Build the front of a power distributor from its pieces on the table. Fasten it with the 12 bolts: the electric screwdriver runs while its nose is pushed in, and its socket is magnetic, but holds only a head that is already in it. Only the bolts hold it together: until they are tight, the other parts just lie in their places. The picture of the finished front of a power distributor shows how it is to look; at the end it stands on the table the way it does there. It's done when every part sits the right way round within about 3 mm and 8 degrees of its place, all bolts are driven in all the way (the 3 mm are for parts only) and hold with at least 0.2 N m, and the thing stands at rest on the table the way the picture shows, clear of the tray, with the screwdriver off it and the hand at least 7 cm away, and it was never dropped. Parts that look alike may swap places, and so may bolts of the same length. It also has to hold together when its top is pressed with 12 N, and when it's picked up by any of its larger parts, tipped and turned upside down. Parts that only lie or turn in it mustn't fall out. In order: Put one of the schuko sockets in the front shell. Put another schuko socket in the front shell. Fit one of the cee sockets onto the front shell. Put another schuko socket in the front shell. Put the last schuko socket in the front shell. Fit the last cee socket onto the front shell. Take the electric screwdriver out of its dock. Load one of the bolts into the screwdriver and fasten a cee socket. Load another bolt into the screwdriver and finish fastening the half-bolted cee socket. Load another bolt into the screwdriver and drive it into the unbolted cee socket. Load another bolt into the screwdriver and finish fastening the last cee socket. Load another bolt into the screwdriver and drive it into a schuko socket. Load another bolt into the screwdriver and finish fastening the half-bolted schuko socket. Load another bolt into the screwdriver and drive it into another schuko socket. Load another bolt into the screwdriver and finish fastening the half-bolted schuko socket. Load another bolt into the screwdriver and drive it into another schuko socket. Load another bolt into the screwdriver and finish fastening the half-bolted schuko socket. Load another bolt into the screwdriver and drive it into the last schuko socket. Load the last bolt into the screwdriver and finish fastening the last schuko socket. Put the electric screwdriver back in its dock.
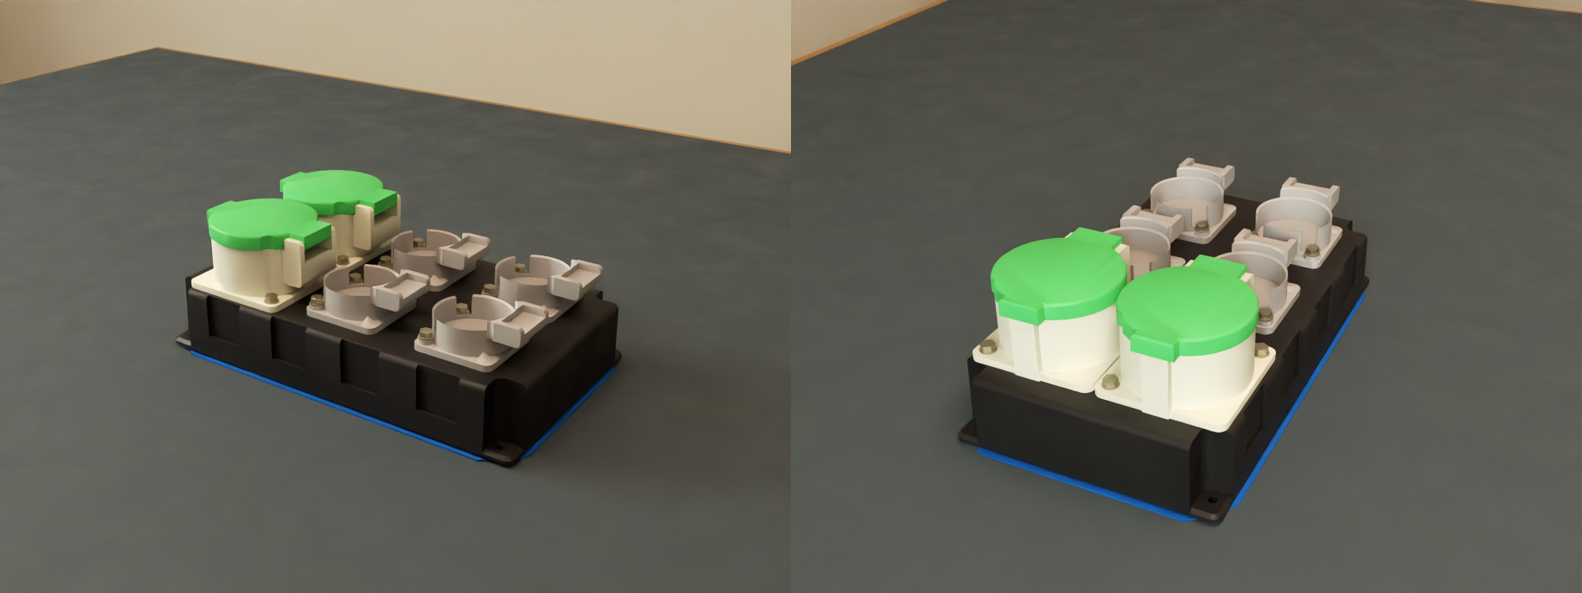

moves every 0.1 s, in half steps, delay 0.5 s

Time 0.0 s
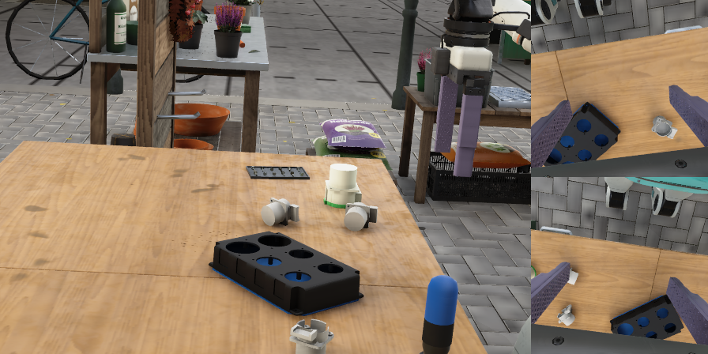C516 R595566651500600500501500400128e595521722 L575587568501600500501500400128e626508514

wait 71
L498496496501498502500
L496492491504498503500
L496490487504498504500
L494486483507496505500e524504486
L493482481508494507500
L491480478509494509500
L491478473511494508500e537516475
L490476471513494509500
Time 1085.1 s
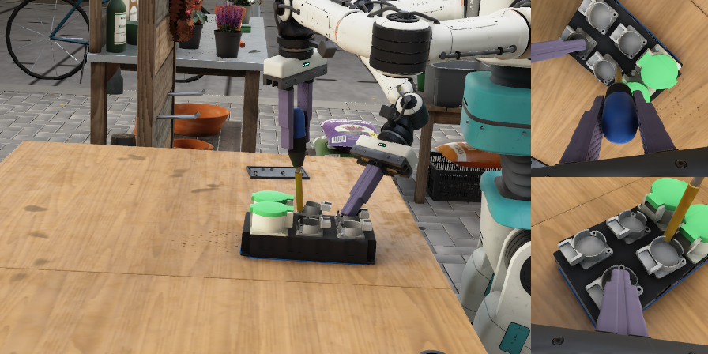C516 R548641662451570448428501569000e560554757 L520605658507599514433515427036e553546584

hold
hold
hold
hold
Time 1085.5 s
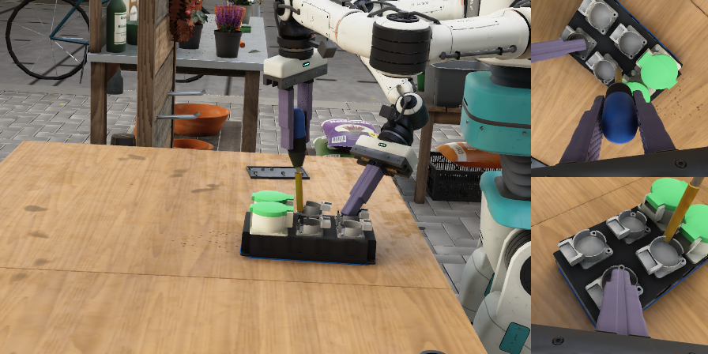C516 R548641662451570448428501569000e560554757 L520605658507599514433514427036e553546584

hold
hold
hold
hold
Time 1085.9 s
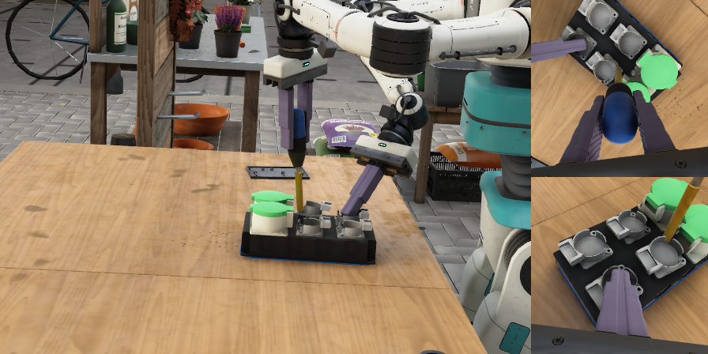C516 R548641662451570448428501569000e560554757 L520605658507599514433515427036e553546584

hold
hold
hold
hold
hold
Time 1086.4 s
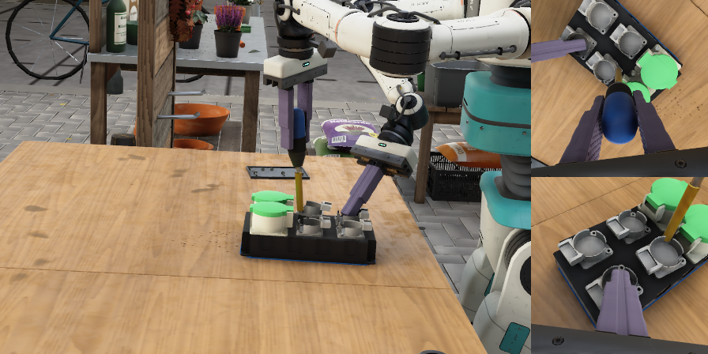C516 R548641662451570448428501569000e560554757 L520605658507599514433515427036e553546584

hold
hold
hold
hold
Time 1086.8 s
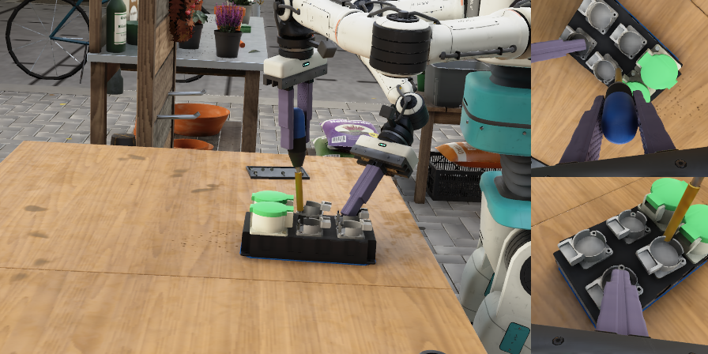C516 R548641662451570448428501569000e560554757 L520605658507599514433515427036e553546584

hold
hold
hold
hold
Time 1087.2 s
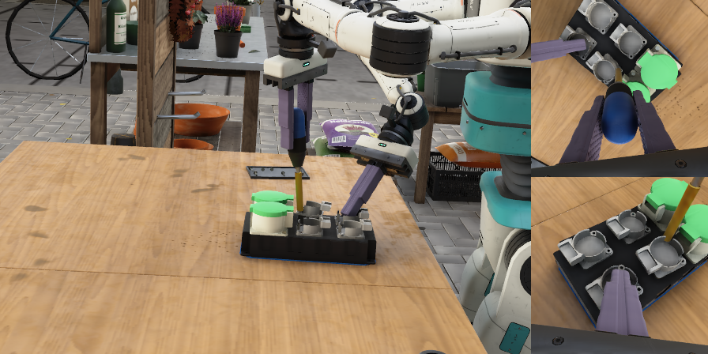C516 R548641662451570448428501569000e560554757 L520605658507599514433515427036e553546584

hold
hold
hold
hold
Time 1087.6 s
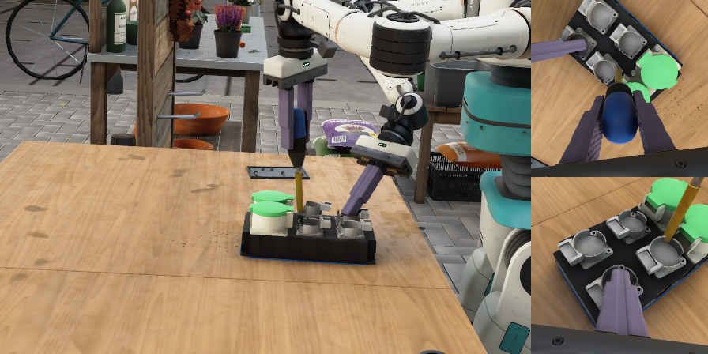C516 R548641662451570448428501569000e560554757 L520605658507599514433515427036e553546584

hold
hold
hold
hold
hold
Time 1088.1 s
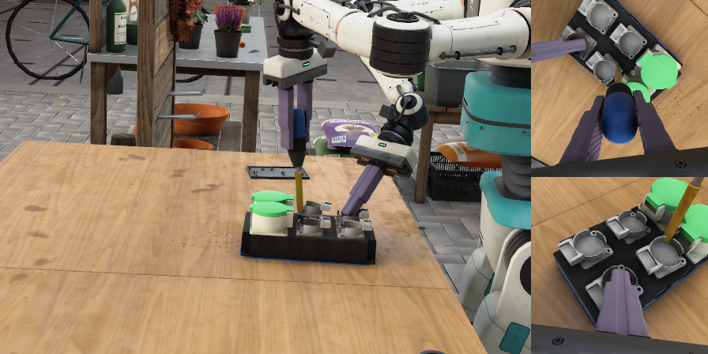C516 R548641662451570448428501569000e560554757 L520605658507599514433515427036e553546584

hold
hold
hold
hold
hold
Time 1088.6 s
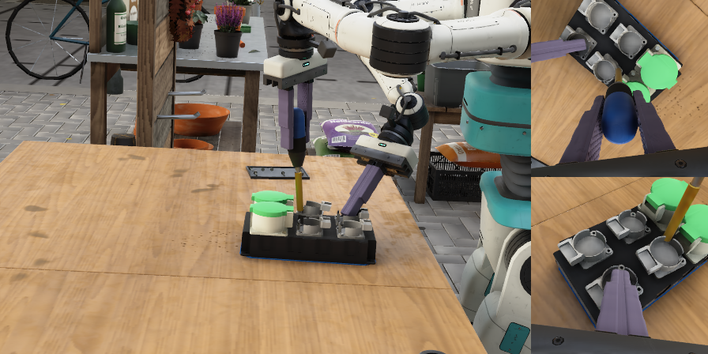C516 R548641662451570448428501569000e560554757 L520605658507599514433515427036e553546584

hold
hold
hold
hold
hold
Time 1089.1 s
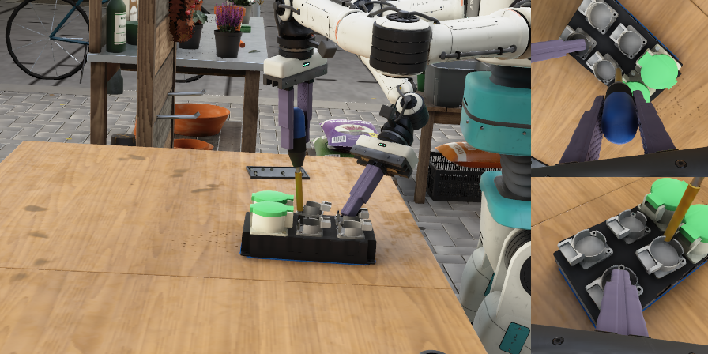C516 R548641662451570448428501569000e560554757 L520605658507599514433515427036e553546584

hold
hold
hold
hold
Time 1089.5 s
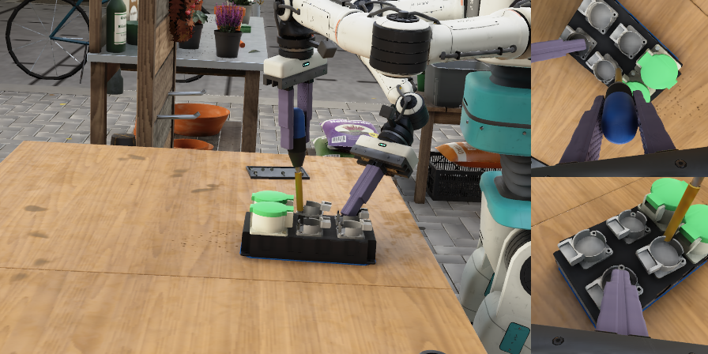C516 R548641662451570448428501569000e560554757 L520605658507599514433515427036e553546584

hold
hold
hold
hold
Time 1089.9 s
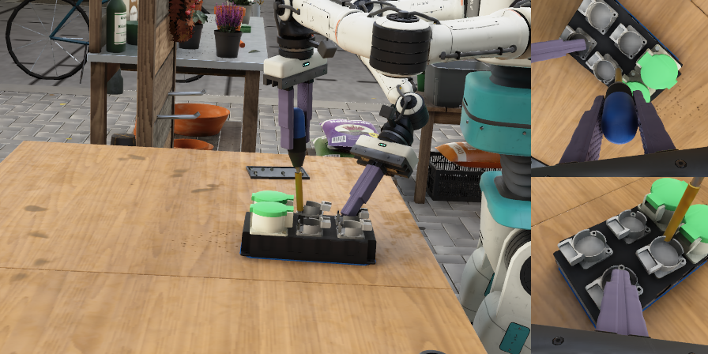C516 R548641662451570448428501569000e560554757 L520605658507599514433515427036e553546584

hold
hold
hold
hold
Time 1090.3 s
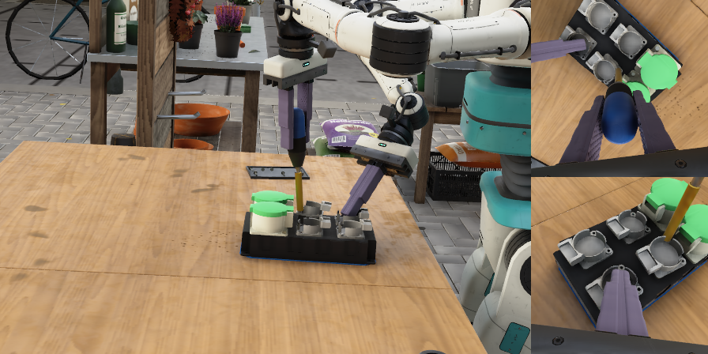C516 R548641662451570448428501569000e560554757 L520605658507599514433515427036e553546584

hold
hold
hold
hold
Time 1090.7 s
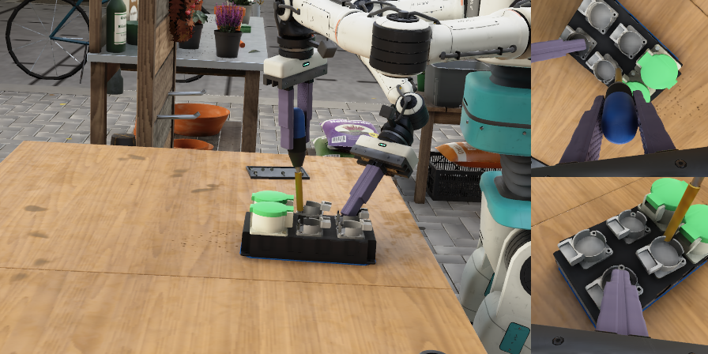C516 R548641662451570448428501569000e560554757 L520605658507599514433515427036e553546584

hold
hold
hold
hold
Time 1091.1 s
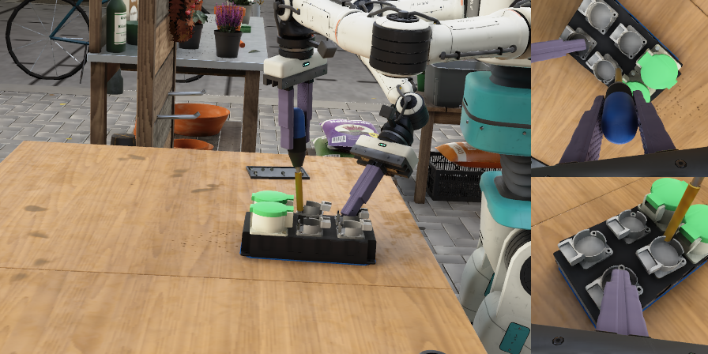C516 R548641662451570448428501569000e560554757 L520605658507599514433515427036e553546584

hold
hold
hold
hold
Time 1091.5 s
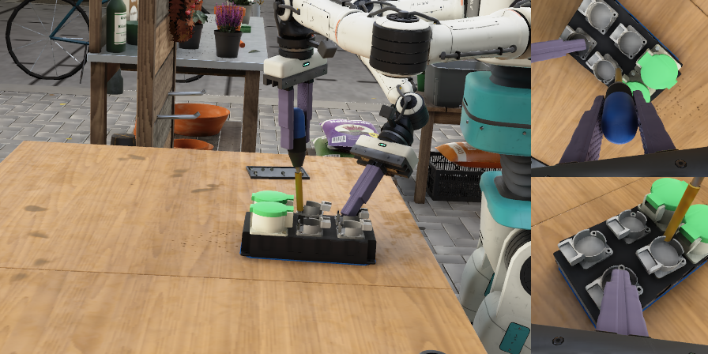C516 R548641662451570448428501569000e560554757 L520605658507599514433515427036e553546584

hold
hold
hold
hold
hold
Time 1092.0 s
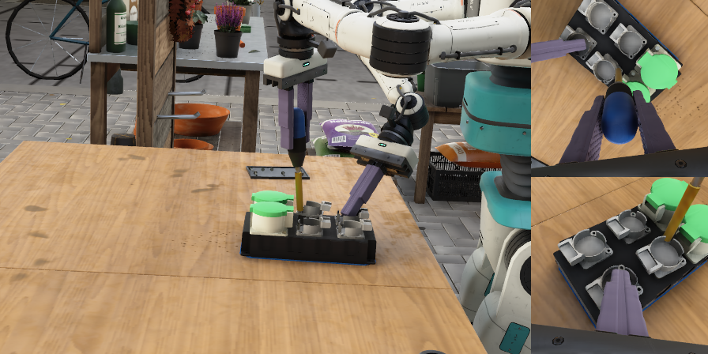C516 R548641662451570448428501569000e560554757 L520605658507599514433515427036e553546584

hold
hold
hold
hold
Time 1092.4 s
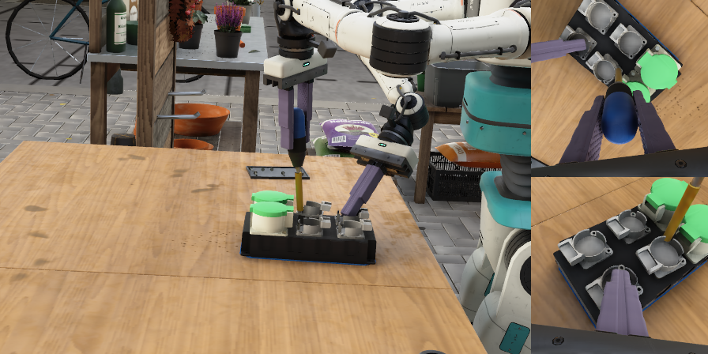C516 R548641662451570448428501569000e560554757 L520605658507599514433515427036e553546584

hold
hold
hold
hold
L500502500
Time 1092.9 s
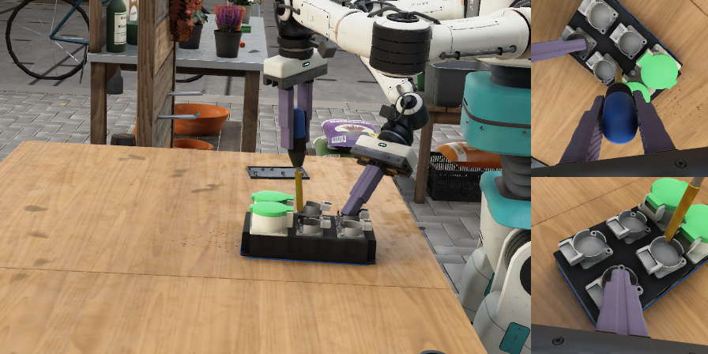C516 R548641662451570448428501569000e560554757 L520605658507599514433514427036e553546584

L500504500
L500508500
L500510500
L501508502
L501504502
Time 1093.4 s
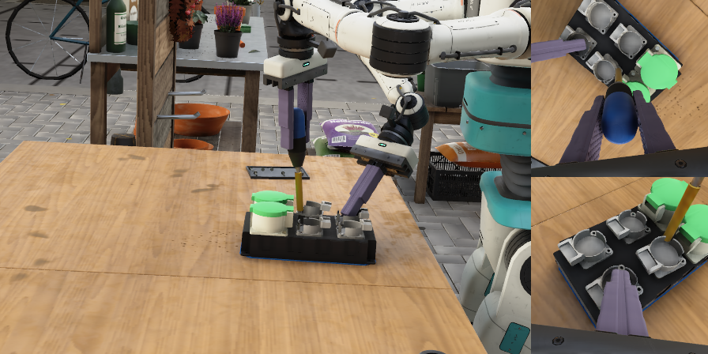C516 R548641662451570448428501569000e560554757 L520605658507599514433514427036e553546584

hold
hold
hold
hold
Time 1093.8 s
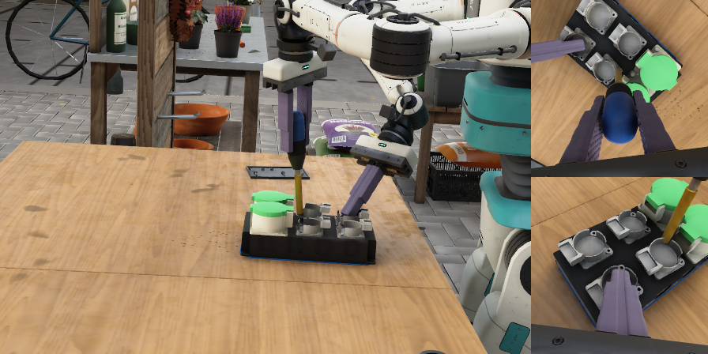C516 R548641662451570448428501569000e560554757 L520606658507599513433514427036e553547584

hold
hold
hold
hold
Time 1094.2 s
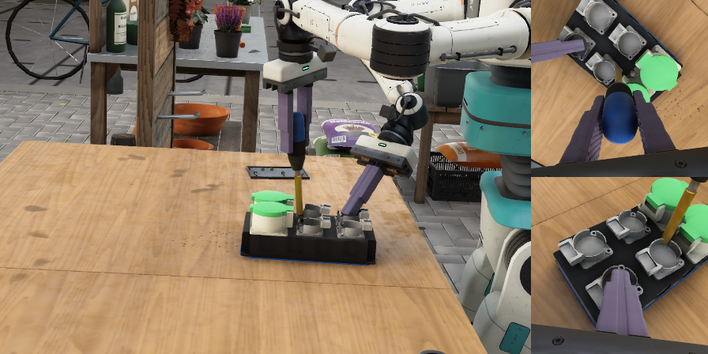C516 R548641662451570448428501569000e560554757 L520607658507599513433514427036e553547584

hold
hold
hold
hold
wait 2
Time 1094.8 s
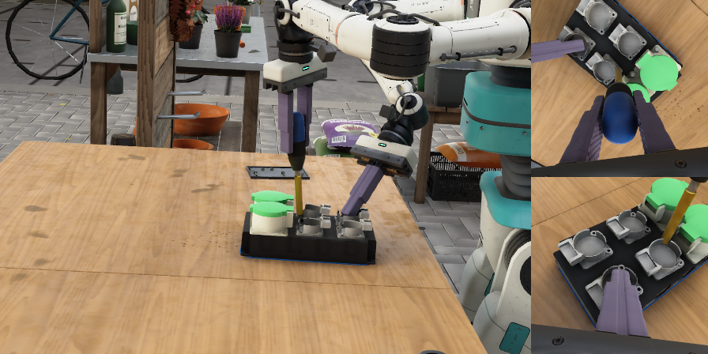C516 R548641662451570448428501569000e560554757 L520607658507599513433514427036e553547584

hold
hold
hold
hold
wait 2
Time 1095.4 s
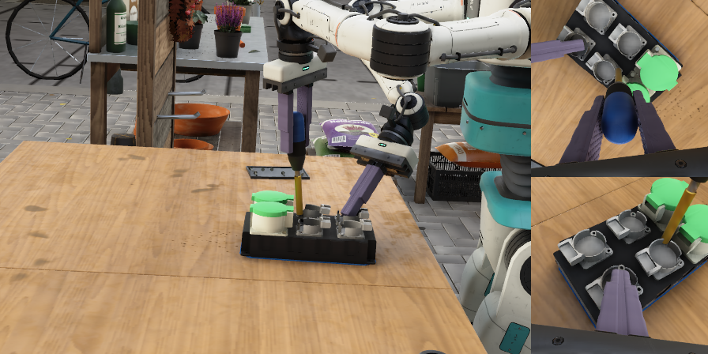C516 R548641662451570448428501569000e560554757 L520607658507599513433514427036e553547584

hold
hold
hold
hold
hold
